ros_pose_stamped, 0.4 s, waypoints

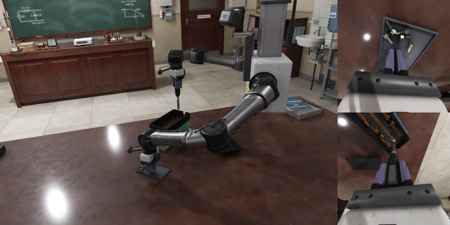R 498 -6 301, 0 0 -100, 54 -84 0, 29. L 570 442 20, 1 1 -100, -27 -96 -1, 5. Base. Camera 248 1432 779, 19 -89 -41, -98 -19 -6
right_pose: {position: {x: 0.4977, y: -0.0063, z: 0.3006}, orientation: {x: 0.960, y: 0.281, z: -0.002, w: 0.001}}
right_gripper: {position: 0.0290}
left_pose: {position: {x: 0.5698, y: 0.4422, z: 0.0200}, orientation: {x: -0.991, y: 0.137, z: -0.002, w: 0.007}}
left_gripper: {position: 0.0046}
base: {forward: 0.0000, left: 0.0000, turn_left: 0.000}

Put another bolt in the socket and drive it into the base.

right_pose: {position: {x: 0.4755, y: 0.0138, z: 0.3199}, orientation: {x: 0.973, y: 0.230, z: 0.004, w: -0.015}}
right_gripper: {position: 0.0003}
left_pose: {position: {x: 0.5594, y: 0.4311, z: 0.0580}, orientation: {x: -0.994, y: 0.108, z: 0.024, w: -0.007}}
left_gripper: {position: 0.0068}
